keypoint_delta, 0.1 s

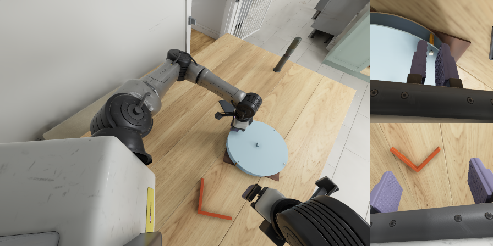R 199 400 -12, 13 98 12, 70 0 -71, 94. L 242 606 325, -1 100 0, 22 0 98, 15. Base. Camera 674, 0 87 50, 100 0 0

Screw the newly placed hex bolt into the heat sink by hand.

R500500500 L500500500484501500516501500 B500500500
